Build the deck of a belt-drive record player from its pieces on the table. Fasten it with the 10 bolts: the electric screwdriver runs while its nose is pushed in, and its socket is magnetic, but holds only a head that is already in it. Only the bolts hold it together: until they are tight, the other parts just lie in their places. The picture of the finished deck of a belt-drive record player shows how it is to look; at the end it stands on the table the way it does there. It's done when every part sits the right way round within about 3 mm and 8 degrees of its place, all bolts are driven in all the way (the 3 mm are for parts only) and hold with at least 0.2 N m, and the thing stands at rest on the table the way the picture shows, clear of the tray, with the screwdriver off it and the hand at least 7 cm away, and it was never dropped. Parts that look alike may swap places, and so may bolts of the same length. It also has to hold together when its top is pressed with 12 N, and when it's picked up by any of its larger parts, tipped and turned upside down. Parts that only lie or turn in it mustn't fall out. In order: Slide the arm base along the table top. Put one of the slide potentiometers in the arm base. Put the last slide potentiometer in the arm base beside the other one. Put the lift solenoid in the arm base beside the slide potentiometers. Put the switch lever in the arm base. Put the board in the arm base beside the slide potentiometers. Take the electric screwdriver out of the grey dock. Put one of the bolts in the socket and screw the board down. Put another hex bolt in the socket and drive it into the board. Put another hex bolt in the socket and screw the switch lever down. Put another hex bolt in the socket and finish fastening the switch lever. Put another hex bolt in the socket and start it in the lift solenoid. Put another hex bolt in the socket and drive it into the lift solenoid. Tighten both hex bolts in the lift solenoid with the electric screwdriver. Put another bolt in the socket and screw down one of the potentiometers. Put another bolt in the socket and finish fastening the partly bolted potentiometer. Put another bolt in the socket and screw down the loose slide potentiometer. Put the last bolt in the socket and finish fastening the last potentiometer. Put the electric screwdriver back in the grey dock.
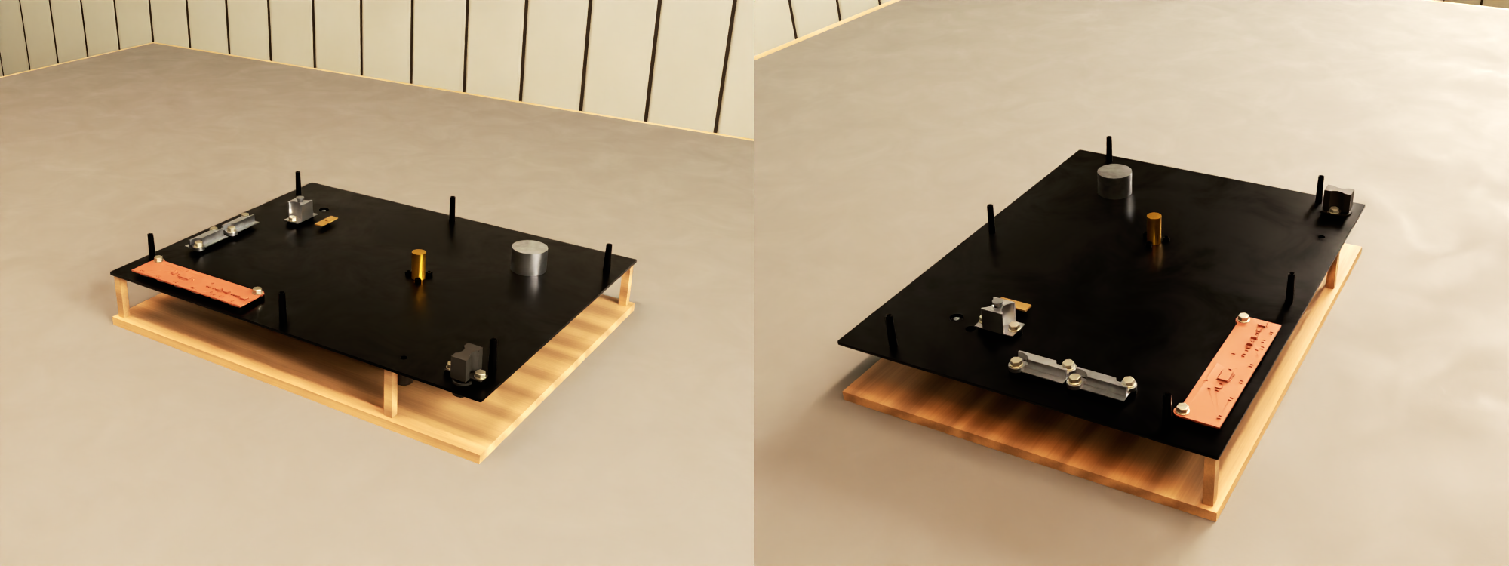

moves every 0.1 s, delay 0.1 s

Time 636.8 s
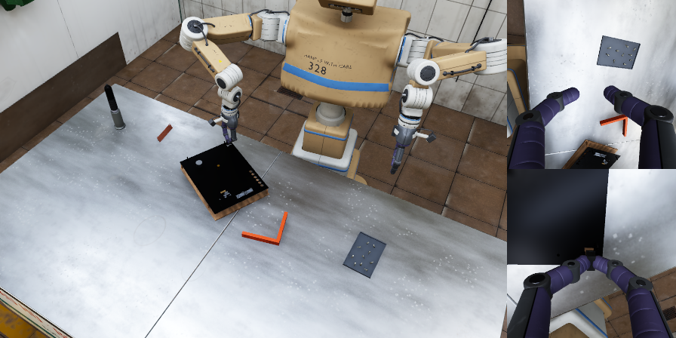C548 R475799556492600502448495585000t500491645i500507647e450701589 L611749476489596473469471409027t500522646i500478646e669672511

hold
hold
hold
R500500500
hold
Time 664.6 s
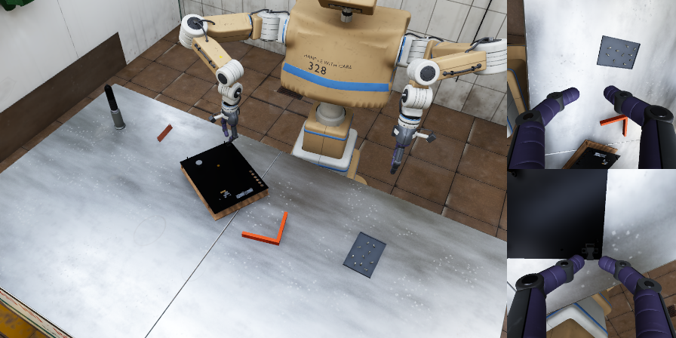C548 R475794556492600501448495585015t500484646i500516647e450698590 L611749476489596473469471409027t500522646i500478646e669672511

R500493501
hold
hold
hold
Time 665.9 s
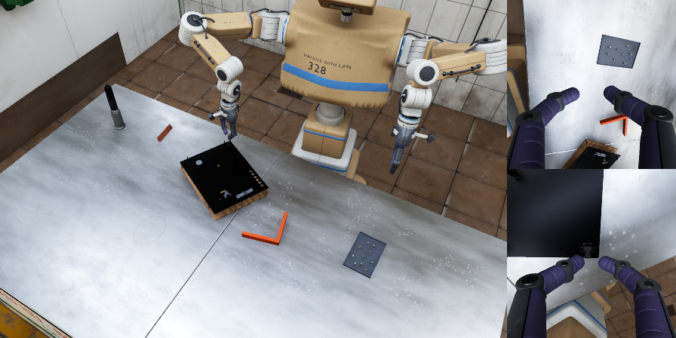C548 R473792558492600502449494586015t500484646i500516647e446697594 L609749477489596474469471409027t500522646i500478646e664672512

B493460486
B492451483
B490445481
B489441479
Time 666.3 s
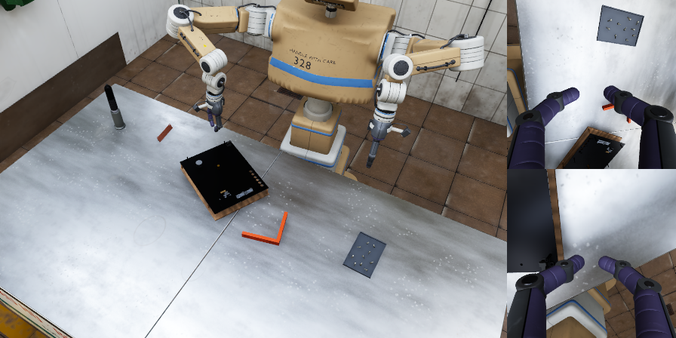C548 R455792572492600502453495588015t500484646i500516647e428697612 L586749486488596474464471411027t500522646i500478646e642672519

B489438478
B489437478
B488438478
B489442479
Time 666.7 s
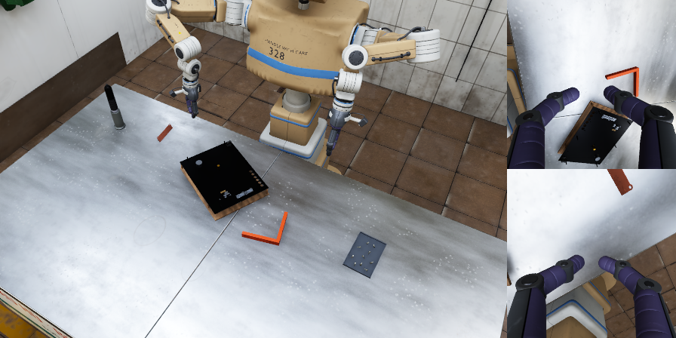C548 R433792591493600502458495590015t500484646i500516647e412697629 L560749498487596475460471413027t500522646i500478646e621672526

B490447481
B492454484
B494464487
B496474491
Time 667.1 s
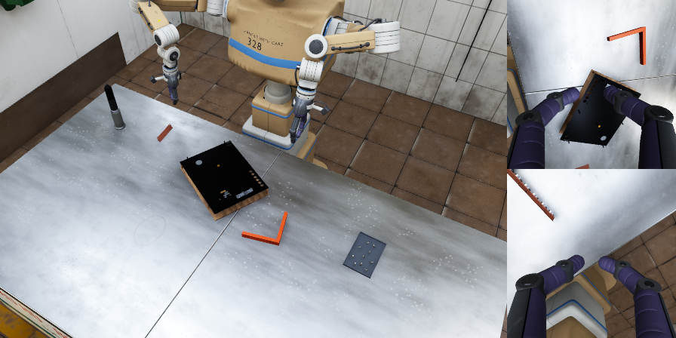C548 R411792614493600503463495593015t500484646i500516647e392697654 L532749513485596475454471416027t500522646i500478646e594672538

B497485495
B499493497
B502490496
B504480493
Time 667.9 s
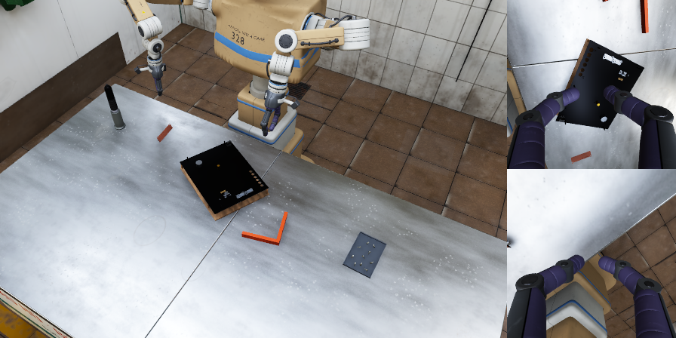C548 R392792629493600503468494595015t500484646i500516647e372697671 L507749522484596476450471418027t500522646i500478646e567672544

B509437478
B509435477
B509435477
B509437478
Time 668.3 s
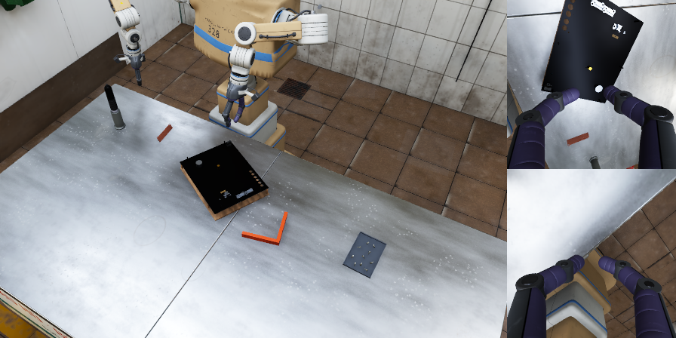C548 R366792649493600504475495597015t500484646i500516647e349697692 L474749534482596478445471422027t500522646i500478646e535672552

B508442480
B507448482
B506457484
B505467488
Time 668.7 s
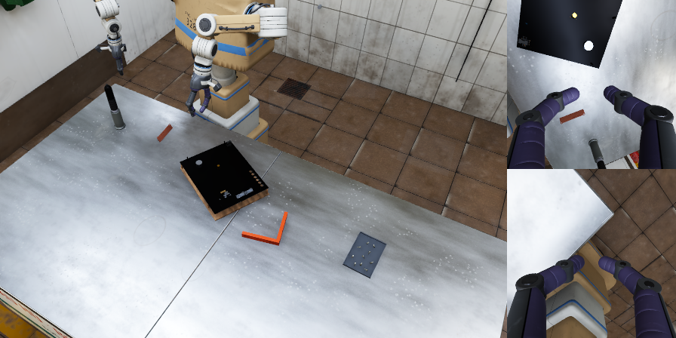C548 R347792665494600504480495598015t500484646i500516647e335697706 L448749545481596478441471425027t500522646i500478646e515672559

B503479493
B502491497
hold
hold
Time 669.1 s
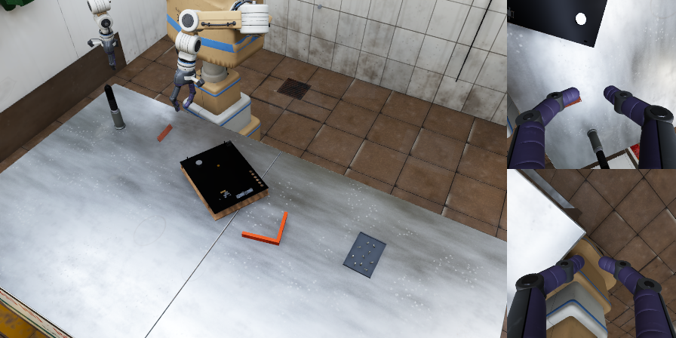C548 R338792673494600504482495598015t500484646i500516647e327697714 L437749550481596479439471426027t500522646i500478646e504672562

hold
hold
hold
hold
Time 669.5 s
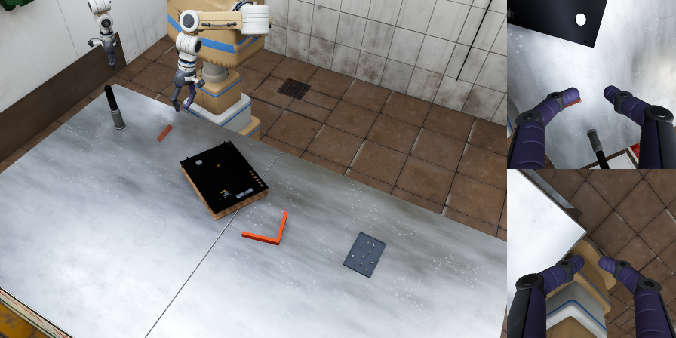C548 R338792673493600504482495598015t500484646i500516647e327697715 L437749550481596479439471426027t500522646i500478646e504672563

hold
hold
hold
hold
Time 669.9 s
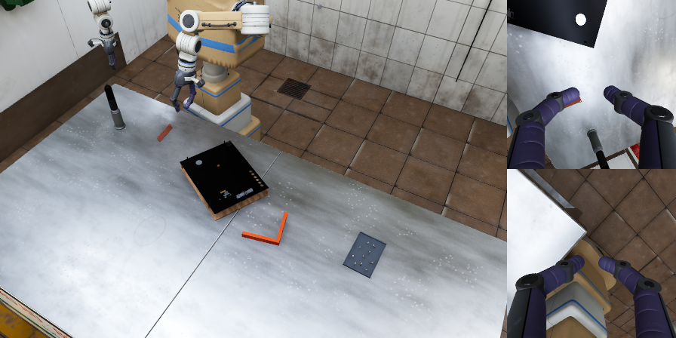C548 R338792673493600504482495598015t500484646i500516647e327697714 L437749550481596479439471426027t500522646i500478646e504672563

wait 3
Lt500501500i500499500
Lt500509503i500491503
Lt500522505i500474505
Lt500542502i500460502
Lt500540498i500458497
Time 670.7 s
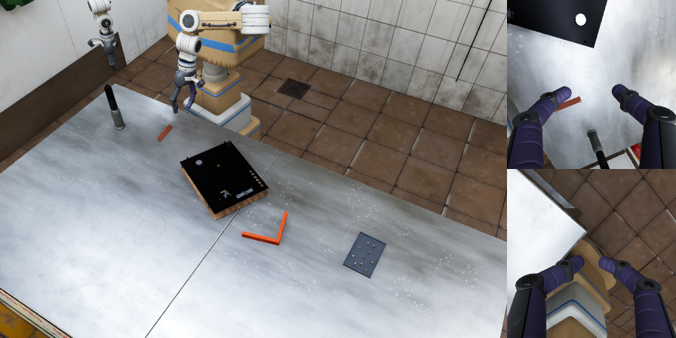C548 R338792673493600504482495598015t500484646i500516647e327697714 L437749550481596479439471426075t500546651i500455651e504672563

hold
Lt500514496
Lt500506498
hold
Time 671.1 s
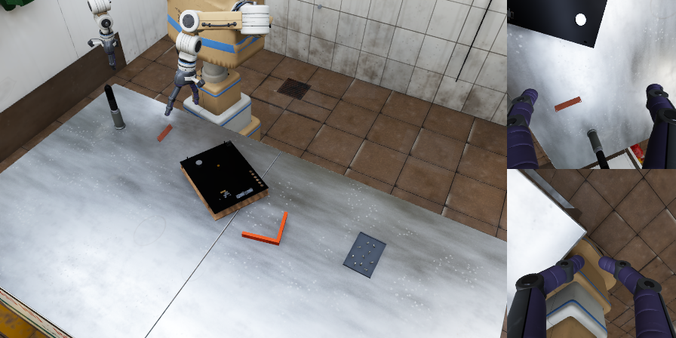C548 R338792673493600504482495598015t500484646i500516647e327697714 L437749550481596479439471426126t500575646i500427647e504672563

Lt500500499
Lt500499500
hold
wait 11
L499501503499502500500t500498501i500502501
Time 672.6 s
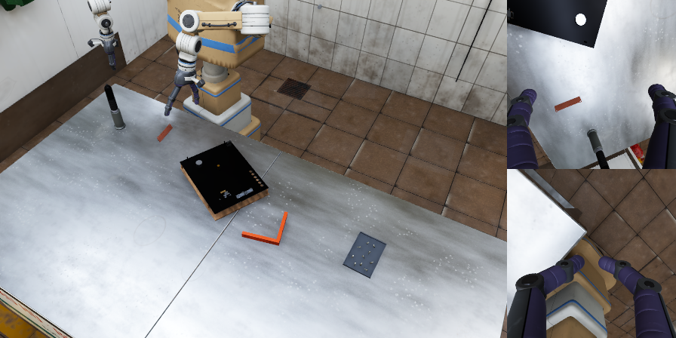C548 R338792673493600504482495598015t500484646i500516647e327697714 L437749550481596479439471426126t500575646i500427647e504672563

L494507507498507498500t500489503i500515504
L489515513496513496500t500481505i500529506
L482522520494520495500t500471505i500544504
L477528526492526494500t500478502i500534500
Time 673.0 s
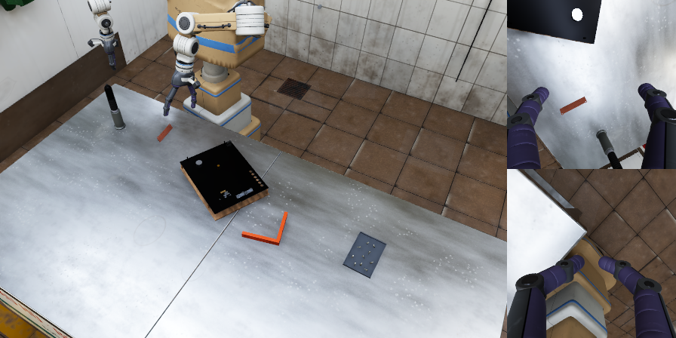C548 R338792673493600504482495598015t500484646i500516647e327697714 L432755555481595477425471440084t500555651i500454653e496673563

L475531528492529492500t500479499i500531495
L474532527492529492500t500490496i500512495
L474531524492528492500t500478490i500521487
L474531524492529492500t500485492i500511491e452513516
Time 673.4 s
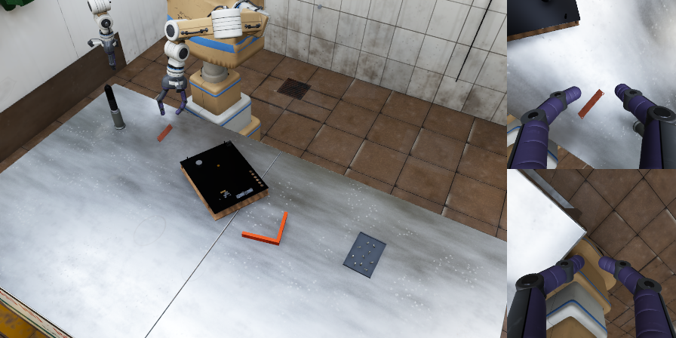C548 R338792673493600504482495598015t500484646i500516647e327697714 L421770567483595473405477481030t500531647i500484646e476678566

L475531524492529491500t500481491i500516489
L474533526492529491500t500515500i500480496
L475534526492528491500t500510494i500481492
L479533523493526492500t500503489i500486493
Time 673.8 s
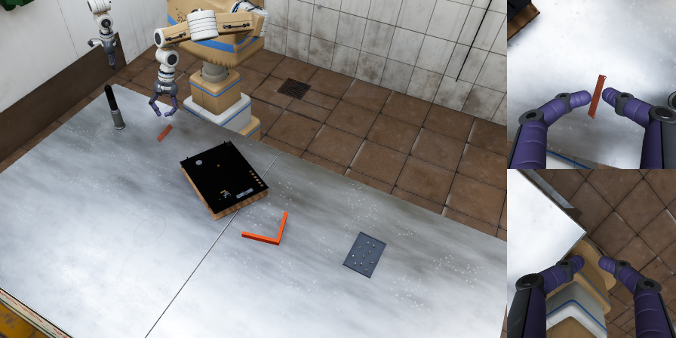C548 R338792673493600504482495598015t500484646i500516647e327697714 L410784577484594469403491524031t500529641i500481636e457686576

L485533518494520494500t500493489
L491530512496513496500e481529511
L496524506
L500516502
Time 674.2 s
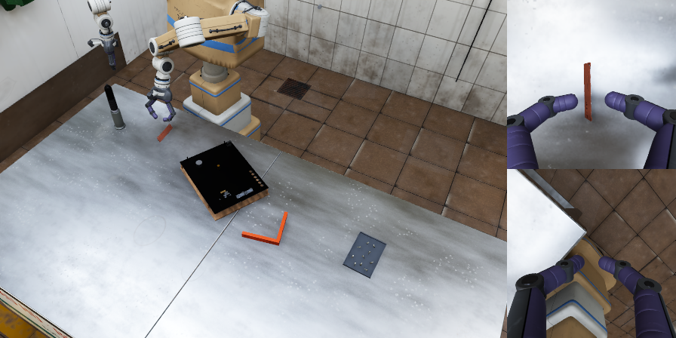C548 R338792673493600504482495598015t500484646i500516647e327697714 L405797583484593467410500544027t500522631i500478630e448697582

Le499510498
hold
L502499500
hold
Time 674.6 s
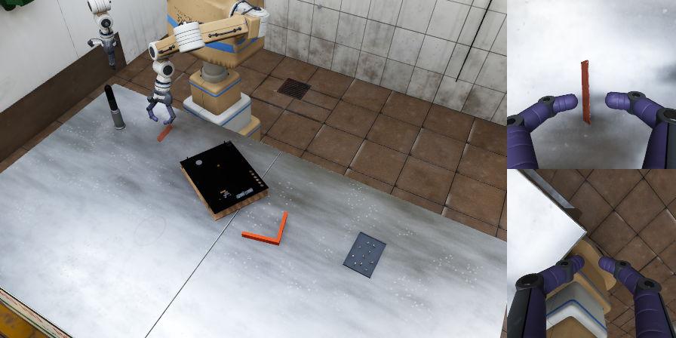C548 R338792673493600504482495598015t500484646i500516647e327697714 L405799583484593467410500544027t500522630i500478630e448699581

hold
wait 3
L501499500500501500500
hold
hold
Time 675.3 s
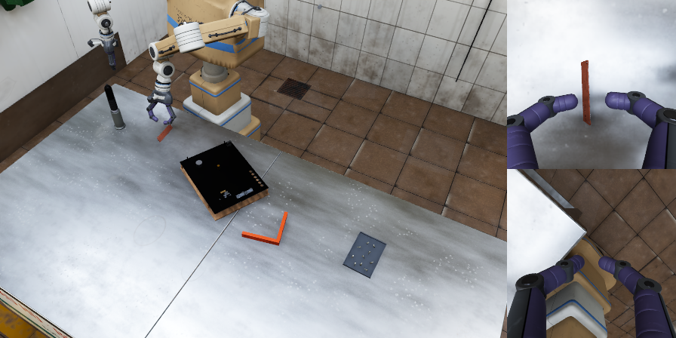C548 R338792673493600504482495598015t500484646i500516647e327697714 L405799583483593467411500545027t500522630i500478630e448699581

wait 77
L501505500
L500513500
L500520501
L500523501e498527499
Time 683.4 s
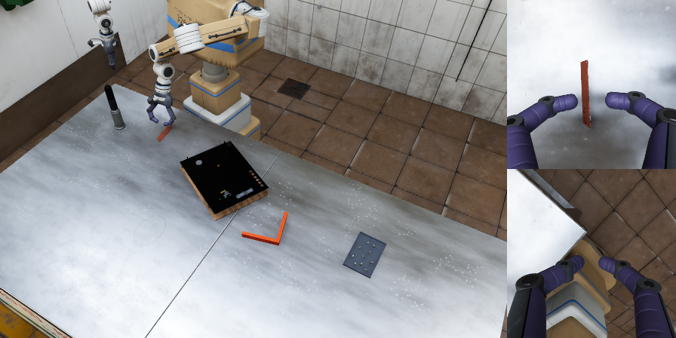C548 R338792673493600504482495598015t500484646i500516647e327697714 L405803583484593467410500545027t500522630i500478630e447703581

Re500500499 L500520501
L500515501e501521499
L497507502
L498505503e500514500
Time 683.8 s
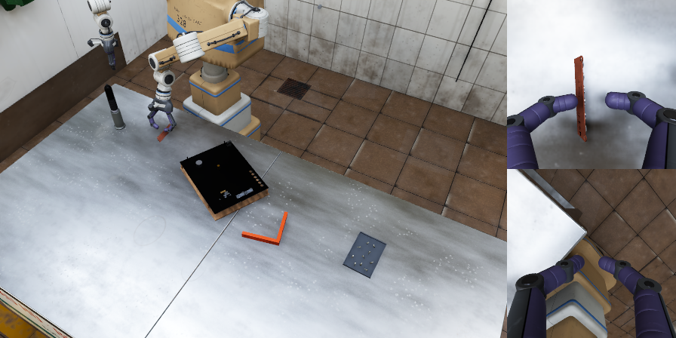C548 R338792673493600504482495598015t500484646i500516647e327696714 L404811583484593467410500544027t500522630i500478630e447711581

L496501504
L496499503
L497496502
L499495502
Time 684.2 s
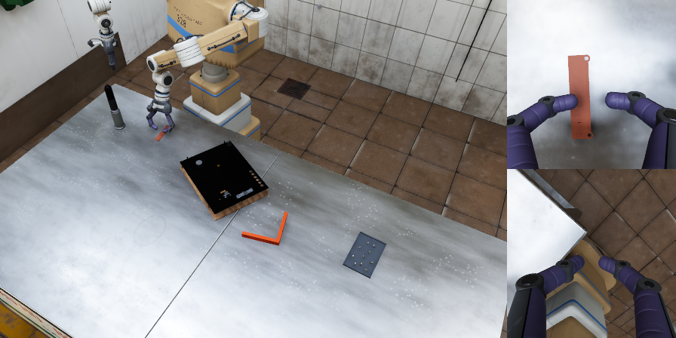C548 R338792673493600504482495598015t500484646i500516647e327697714 L402812585483593467411500545027t500522630i500478630e446713582

L501491501
L505488498
L509488496
L511490495
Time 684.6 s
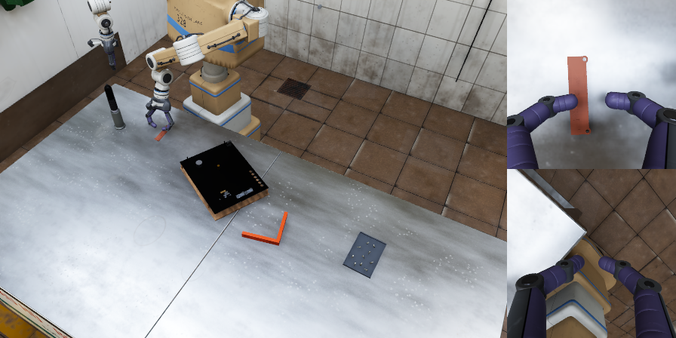C548 R338792673494600504482495598015t500484646i500516647e327697714 L402809584483593467411500545027t500522630i500478630e447710580

L509493497
hold
hold
hold
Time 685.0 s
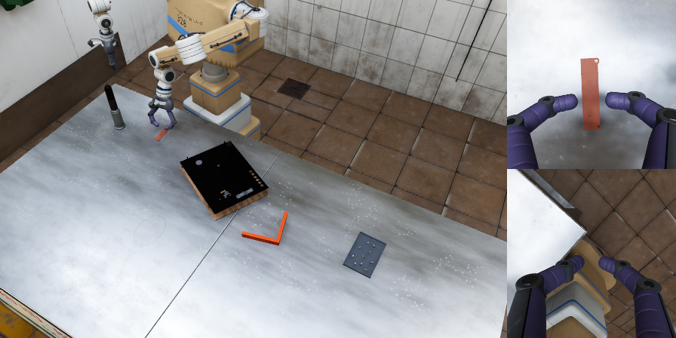C548 R338792673493600504482495598015t500484646i500516647e327697714 L405807583483593467411500545027t500522630i500478630e448709579

hold
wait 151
L502502500
L502509500
L502513500
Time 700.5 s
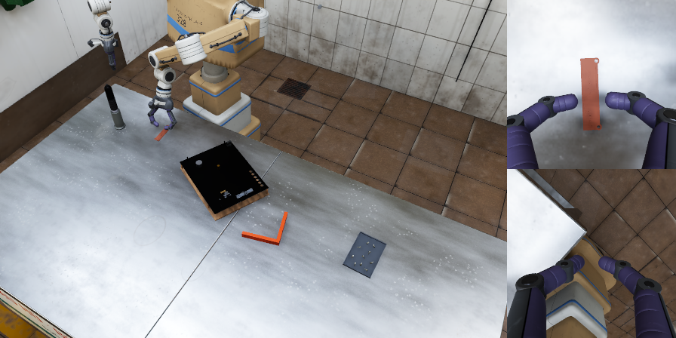C548 R338792673493600504482495598015t500484646i500516647e327697714 L405808583483593467410500545027t500522630i500478630e448710579

L502514500
L502510500
L502504500
hold
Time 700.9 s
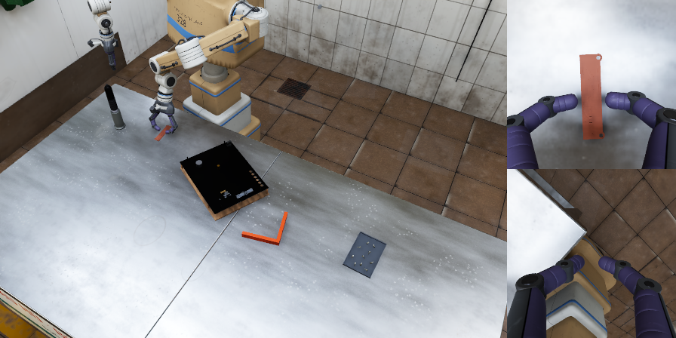C548 R338792673493600504482495598015t500484646i500516647e327697714 L405813583484593467411500545027t500522630i500478630e448714579

hold
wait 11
L501500500
L501501500
L501502500
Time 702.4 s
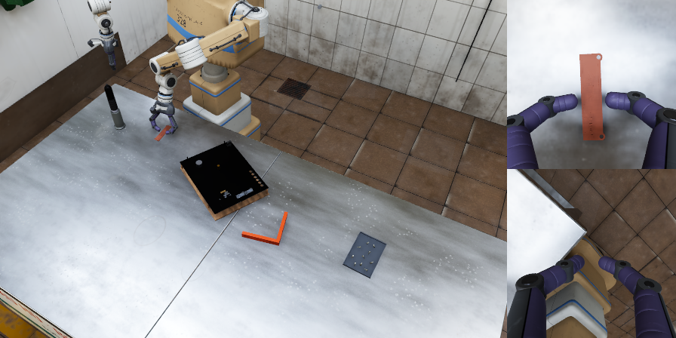C548 R338792673493600504482495598015t500484646i500516647e327697714 L405814583483593467411500545027t500522630i500478630e448714579

L501502500
L501502500
hold
L502501500
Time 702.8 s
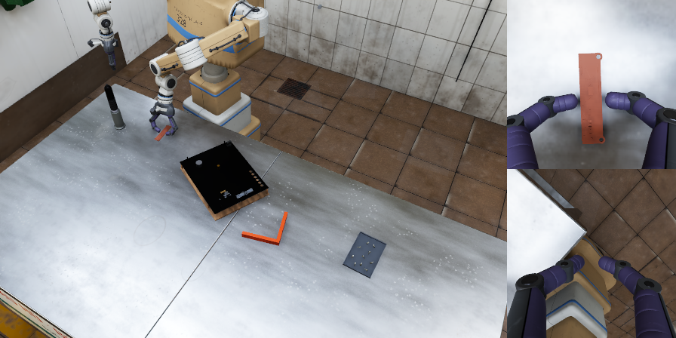C548 R338792673493600504482495598015t500484646i500516647e327697714 L405815583483593467410500545027t500522630i500478630e448715580

L502501500
L501498500t500502500
Lt500499499i500503499
Lt500497499i500507498
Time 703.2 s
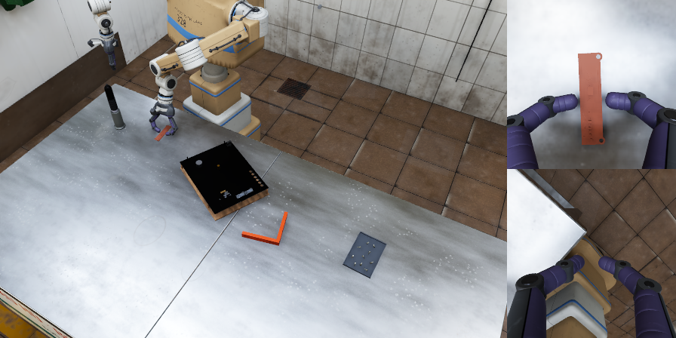C548 R338792673494600504482495598015t500484646i500516647e327697714 L405815583483593467411500545028t500523630i500478630e448715580

L502499501t500496498
Lt500496499
Li500503500
Lt500499501i500501501
Lt500499500i500502500
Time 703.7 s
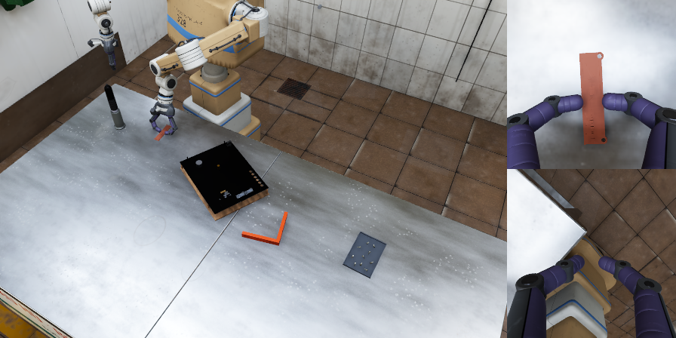C548 R338792673493600504482495598015t500484646i500516647e327697714 L405815583483593467411500545017t500518629i500484629e448715580

hold
Lt500497500i500504499
hold
hold
hold
Lt500498499i500505498
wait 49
L502496500
L502488500
L501476500t500496499i500505498
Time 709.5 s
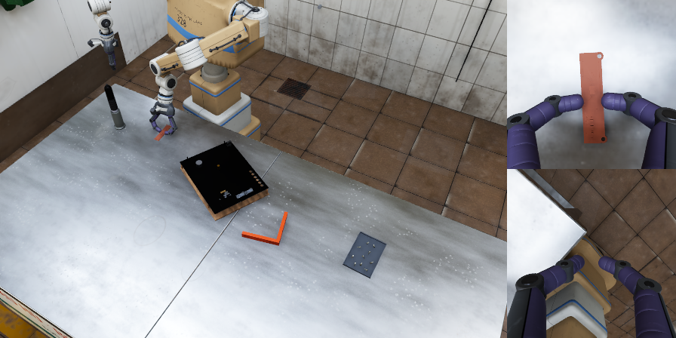C548 R338792673494600504482495598015t500484646i500516647e327697714 L405814583483593467411500545017t500518629i500484629e448714579

L500463500i500506498
L502458499500499500500t500495498i500507497
L508460494500497500500
L517469489501495499500e512471492
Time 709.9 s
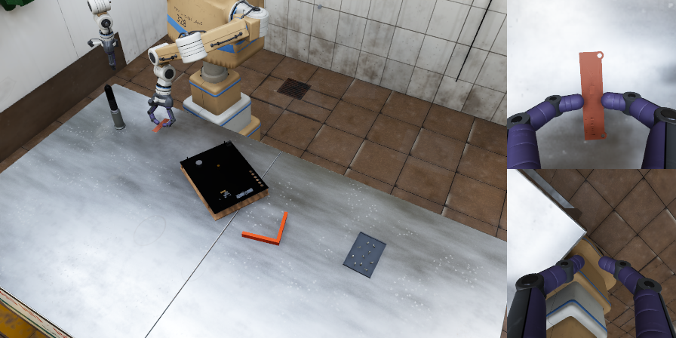C548 R338792673494600504482495598015t500484646i500516647e327697714 L405799583483593467410499544017t500518630i500485630e451702577

L527479483501493499500e517474488
L535488478501491499500
L540494474502489500500
L542497471502488500500
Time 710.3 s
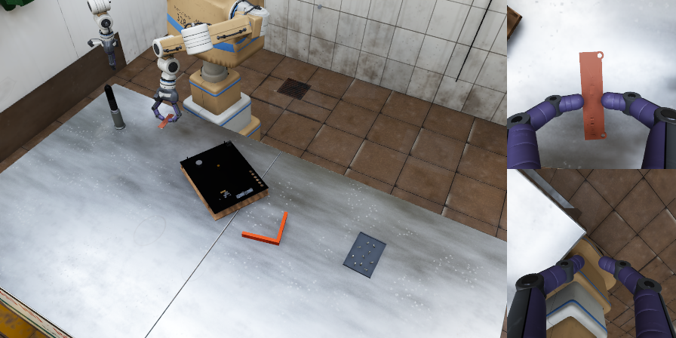C548 R338792673494600504482495598015t500484646i500516647e327696714 L417791574487593467406499534017t500518630i500485630e461695569

L542498471501488499500t500495497
L542499470501488499500i500507497
L540499471501488499500e535497484
L539498471501488499500
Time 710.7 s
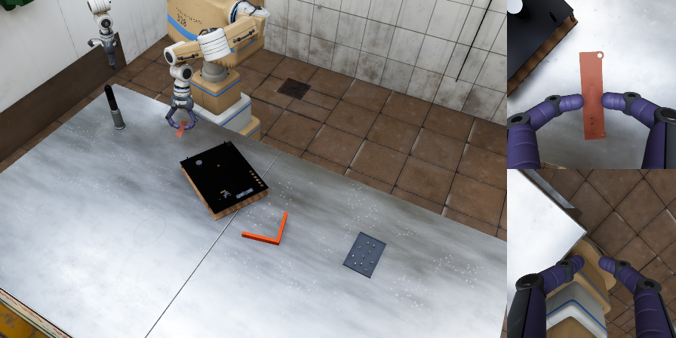C548 R338792673494600504482495598015t500484646i500516647e327697714 L432791563492594467402499519017t500518630i500484630e472694562

L539497472501488499500
L541498472501488500500
L543499473500488500500
L544499474500488499500
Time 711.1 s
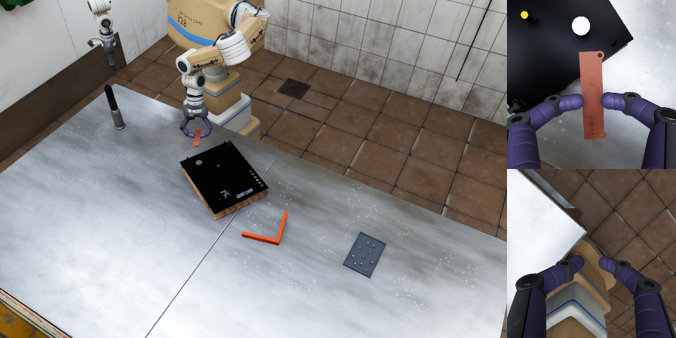C548 R338792673494600504482495598015t500484646i500516647e327697714 L451791549499595468400499498017t500518630i500484630e494694555

L543499474500488499500
L543499473499488499500
L542500473499488499500
L541500472499488499500
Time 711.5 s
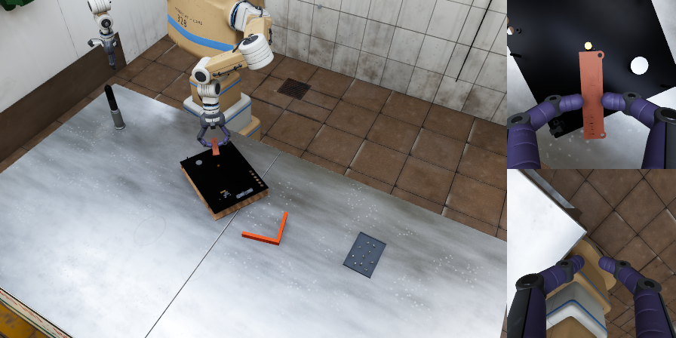C548 R338792673493600504482495598015t500484646i500516647e327697714 L469791537506595468402500481017t500518630i500484630e510696554

L542499472499488499500
L542499472499488499500
L540499472498488500500
L540500472498488499500
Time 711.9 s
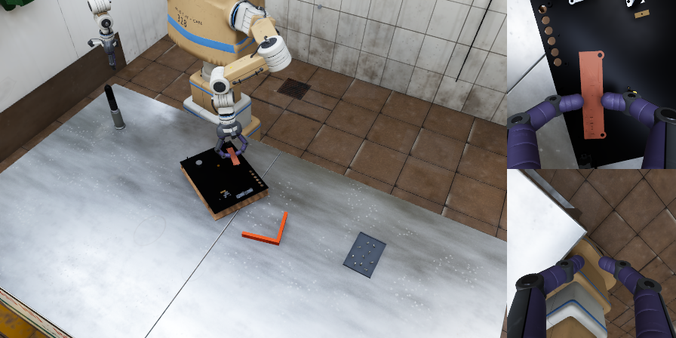C548 R338792673493600504482495598015t500484646i500516647e327697714 L486792524512594470407501464017t500518630i500484630e524699555

L540502475498489499500
L535507480498491499500e515513504
L523515486498494500500
L512521492499496500500e499517498
